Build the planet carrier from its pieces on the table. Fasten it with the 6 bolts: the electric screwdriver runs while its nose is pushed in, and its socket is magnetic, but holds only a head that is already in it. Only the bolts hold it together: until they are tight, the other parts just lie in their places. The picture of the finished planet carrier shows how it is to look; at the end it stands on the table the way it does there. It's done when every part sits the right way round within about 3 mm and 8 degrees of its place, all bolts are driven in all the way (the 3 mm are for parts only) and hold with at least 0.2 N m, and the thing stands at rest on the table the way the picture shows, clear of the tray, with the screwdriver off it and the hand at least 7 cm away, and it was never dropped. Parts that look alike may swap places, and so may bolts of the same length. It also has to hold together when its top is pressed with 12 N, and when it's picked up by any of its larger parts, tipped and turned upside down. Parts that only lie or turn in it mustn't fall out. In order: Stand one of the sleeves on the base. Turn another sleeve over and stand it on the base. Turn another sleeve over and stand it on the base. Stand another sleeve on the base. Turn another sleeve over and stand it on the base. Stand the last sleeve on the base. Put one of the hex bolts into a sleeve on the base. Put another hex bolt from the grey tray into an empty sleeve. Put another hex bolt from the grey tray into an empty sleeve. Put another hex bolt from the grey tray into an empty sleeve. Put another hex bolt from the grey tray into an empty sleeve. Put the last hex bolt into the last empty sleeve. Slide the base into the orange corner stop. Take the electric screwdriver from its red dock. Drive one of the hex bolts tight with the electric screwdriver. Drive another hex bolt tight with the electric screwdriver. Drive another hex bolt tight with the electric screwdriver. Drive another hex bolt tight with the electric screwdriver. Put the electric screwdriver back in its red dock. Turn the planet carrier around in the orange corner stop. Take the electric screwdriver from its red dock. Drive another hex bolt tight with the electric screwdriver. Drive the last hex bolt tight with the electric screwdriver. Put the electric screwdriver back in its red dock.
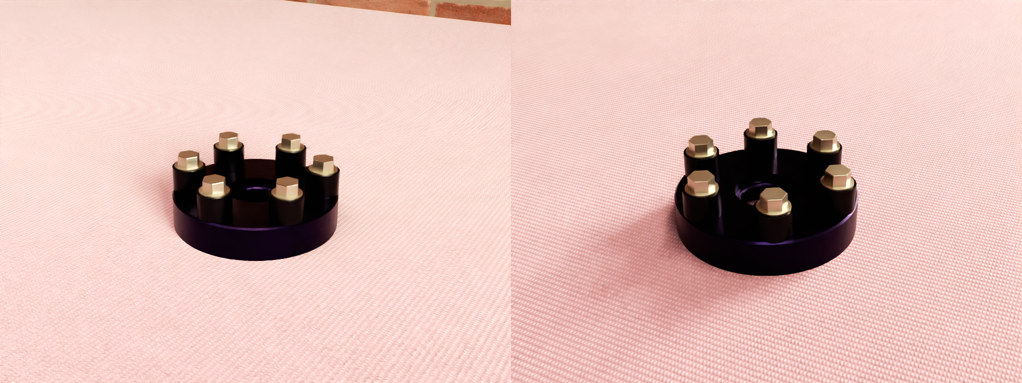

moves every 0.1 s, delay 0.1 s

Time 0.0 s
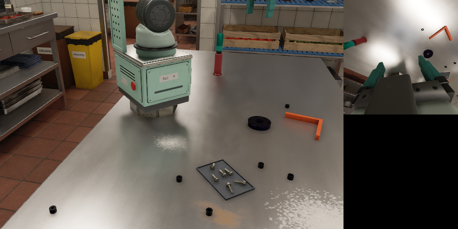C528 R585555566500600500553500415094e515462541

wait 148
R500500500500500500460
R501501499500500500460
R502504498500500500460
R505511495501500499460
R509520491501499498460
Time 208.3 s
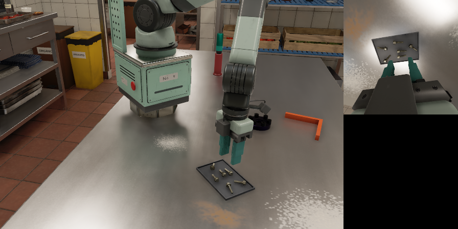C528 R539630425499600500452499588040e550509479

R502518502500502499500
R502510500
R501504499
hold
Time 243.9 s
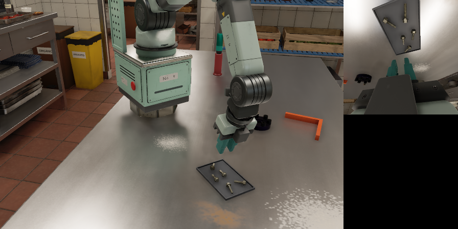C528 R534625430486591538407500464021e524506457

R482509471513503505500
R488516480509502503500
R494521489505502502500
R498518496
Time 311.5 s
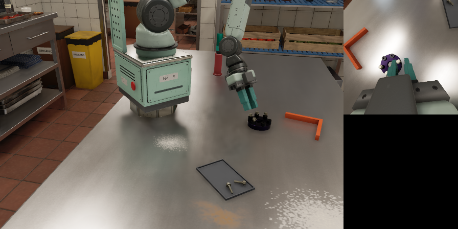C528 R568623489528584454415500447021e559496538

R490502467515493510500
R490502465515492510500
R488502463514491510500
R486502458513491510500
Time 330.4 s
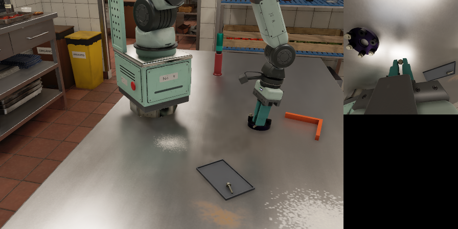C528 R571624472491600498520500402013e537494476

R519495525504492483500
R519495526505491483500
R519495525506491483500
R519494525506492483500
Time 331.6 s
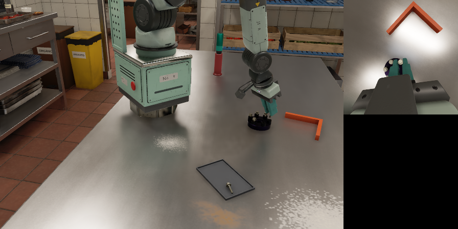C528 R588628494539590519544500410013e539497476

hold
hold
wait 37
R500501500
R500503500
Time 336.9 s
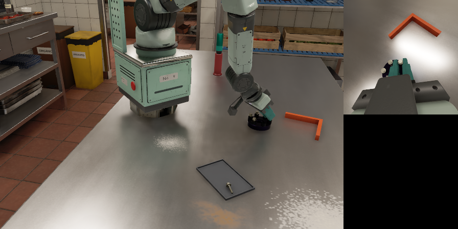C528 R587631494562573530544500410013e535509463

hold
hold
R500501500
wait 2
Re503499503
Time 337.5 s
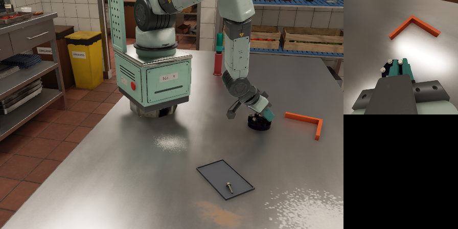C528 R586632493564570531544500410013e533512460

hold
hold
R499502500
R499504500
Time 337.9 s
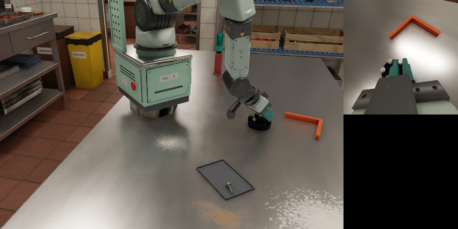C528 R586632493564570531544500410013e534512461

R500504500
R500503500
R500503500
R500503500
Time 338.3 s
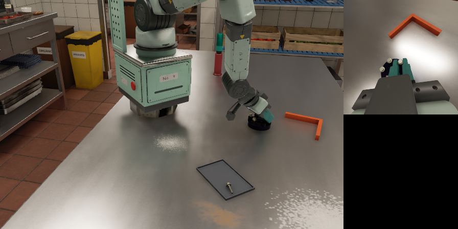C528 R586633493564570531544500410013e535513460

hold
hold
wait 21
R501500500
hold
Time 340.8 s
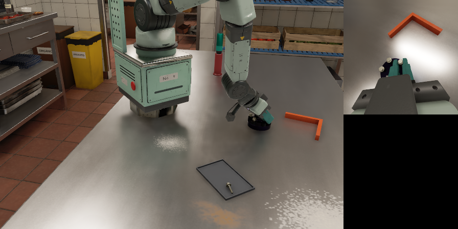C528 R586634493564570531544500410013e535514460

R501500499500500500514
R501500499500500500508
R500500500
hold
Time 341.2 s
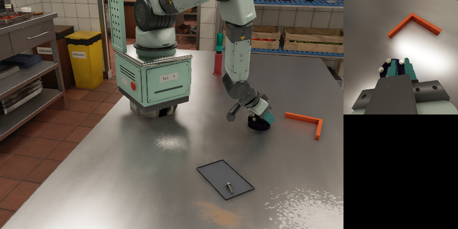C528 R586634493564570531544500410021e535514460

R499497500
R499490500
R499481500
R499473500
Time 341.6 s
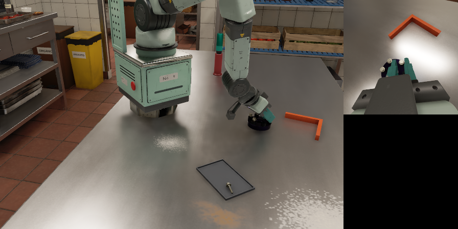C528 R586631493564570531544500410021e534512460

R498472497500501501500
R496481492499503503500
R492487485497506506500
R487487478496509510500
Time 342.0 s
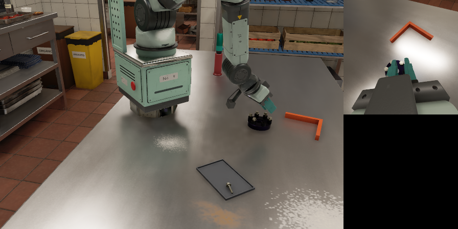C528 R585622491563572528541500409021e529501463

R484485473495511512500
R483484470496513514500
R483484470496513514500
R483484469497513514500
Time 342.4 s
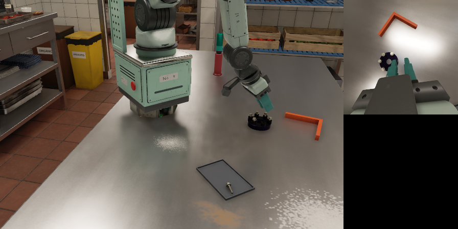C528 R577615478551585512523500403021e523487471

R482485469497510515500
R482489469497505515500
R483492469497499514500
R483496469497494514500
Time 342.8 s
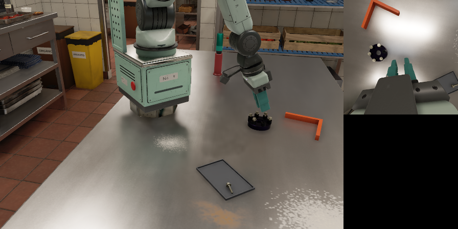C528 R571610467535594504514499401021e511484468

R482499470498490514500
R483501472497487514500
R482501471496486514500
R483501471495486514500
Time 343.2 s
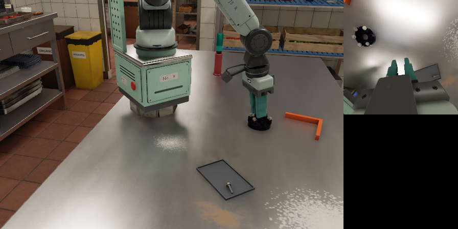C528 R564609454515599504529499404021e499492457

R482502470495487513500
R483502470494486513500
R483502470493486513500
R485502473493486512500
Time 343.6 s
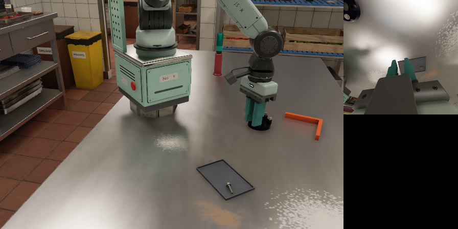C528 R555610440493600496550500413021e501495455

R485504475493485510500e507505498
R487505479494484508500
R490507482494483506500
R491508484494482505500
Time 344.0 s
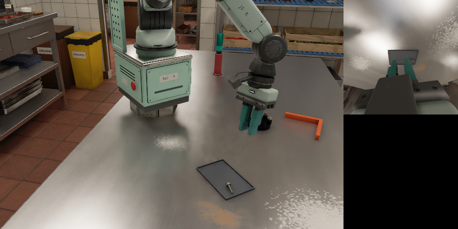C528 R550612431484597484568500427021e504497454

R491509486495481505500
R492508486495481504500e501503498
R492508486494482504500
R492509486494482503500
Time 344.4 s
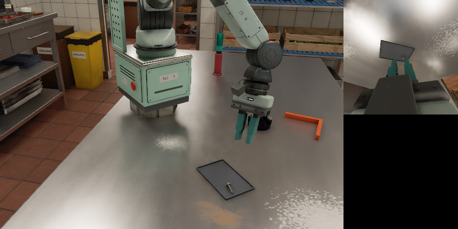C528 R546615425483594472586500448021e505498454

R493509487494482503500
R492508487494481502500e498502498
R492508487494481502500
R491509486493482502500
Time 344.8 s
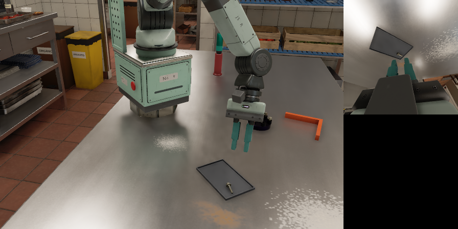C528 R543619420488592462596500471021e505498453

R493508486493482501500
R492508486493482500500e488506493
R492508487494482500500
R492508487494482500500
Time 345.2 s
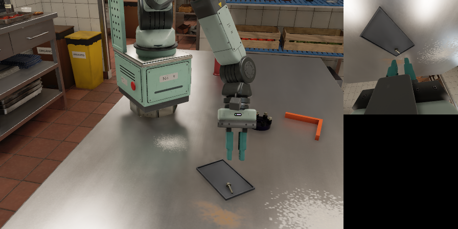C528 R540623413500587450600500500021e500501451

R493510488494483500500
R494513489494485499500
R495517492496489499500
R496522495498494499500
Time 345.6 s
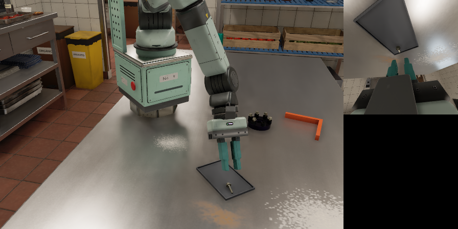C528 R537627409511583445598500520021e495505448

R499521497499497499500
R500514499499499500500
R500506500
R500502500
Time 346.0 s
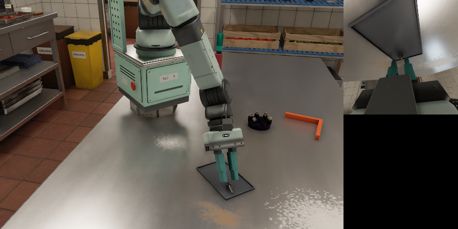C528 R537634408514582444597500524021e492513444

hold
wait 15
R501502500
R501505500500499500500e496507497
R501506500
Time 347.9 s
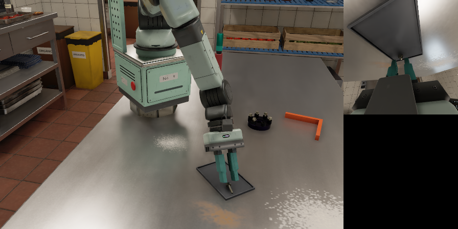C528 R537635408514582444597500524021e493514443

R500506500
R501505500
R500506500
R500505500
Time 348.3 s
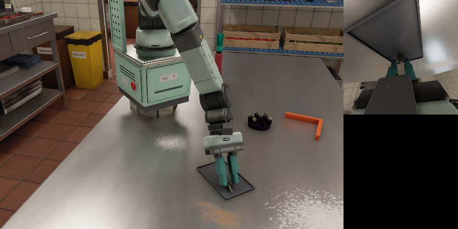C528 R537637408514582444597500525021e492517442

R500504500
R500502500
R500502500
R500500500
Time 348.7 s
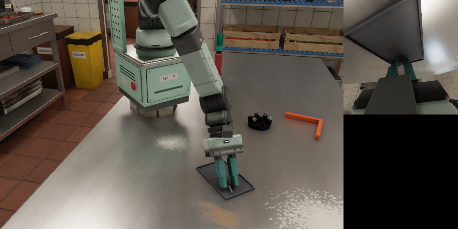C528 R537639408514582444597500525021e492518442

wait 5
R500500500500500500479
hold
hold
hold
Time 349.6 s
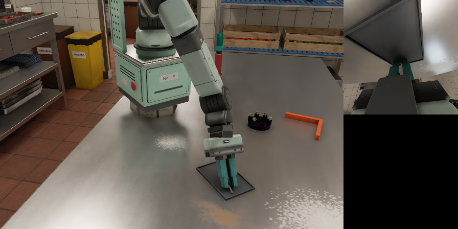C528 R537639408514582444597500525014e492518442

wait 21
R500496500
R500490500
R500481500
R501473501
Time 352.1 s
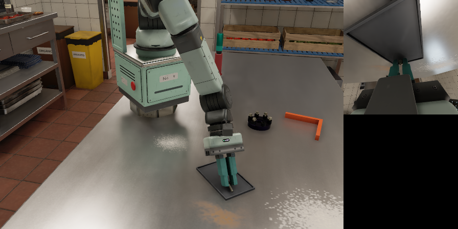C528 R537636408514582444597500525013e492514443

R503475504501502500500
R506484509504503501500
R510493518507506501500
R514495526510509502500e524486511
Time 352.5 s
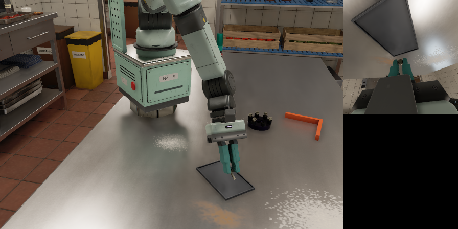C528 R539628411512584447598500522013e496505448

R518496534512511502500
R519496536514511502500
R520496538515512501500
R521497538515512501500e517494509
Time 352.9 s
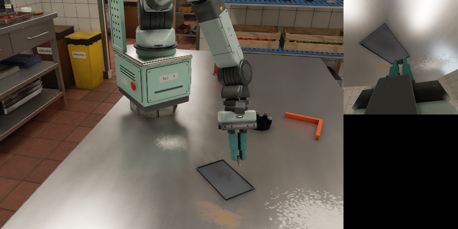C528 R546626425503592462600500506013e508499454

R522497539515512500500
R521497540515513499500
R521497539515513498500
R520497538515512498500e498508494
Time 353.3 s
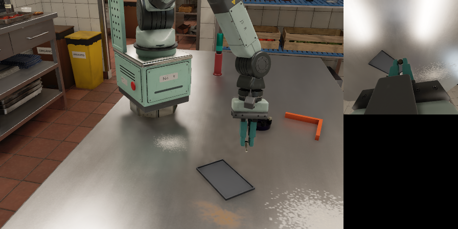C528 R554625439499598479600499490013e511499455

R520497538514512497500
R520497538514512497500
R522496539515512496500
R521496537514512495500e495511492
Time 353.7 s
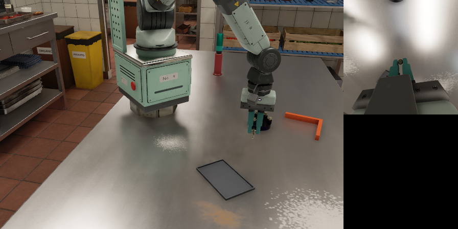C528 R563623456500600500596500472013e511502453

R522496539514513494500
R521496538513512494500
R520496538513512493500
R520496539513512493500
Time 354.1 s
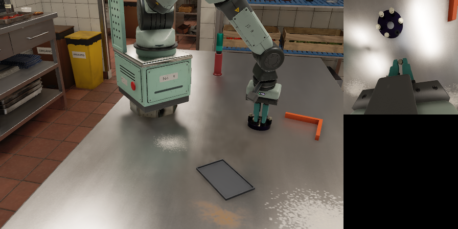C528 R572622471510598519590500456013e510506451

R518500535512511493500
R515506529509509494500
R511512521507507495500
R506518512
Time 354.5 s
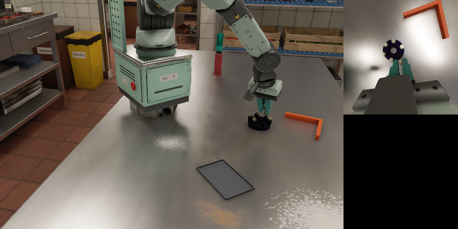C528 R579622486523592532582500442013e512509450

R502518505
R500512501500501499500
R500506500
R500502500500500500500
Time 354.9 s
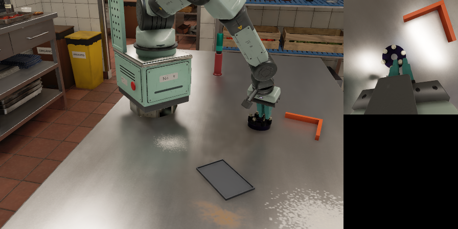C528 R581628489527590534579500439013e516514449

hold
hold
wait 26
R500501499
R499503499
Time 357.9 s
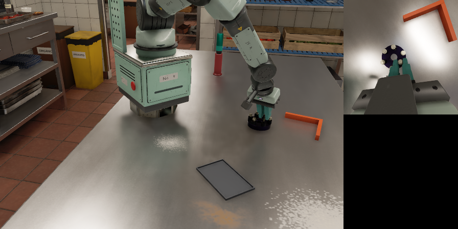C528 R581629489526590534579500439013e516514449

R499504500
R499503501
R500502501501500499500
R501502500503500498500
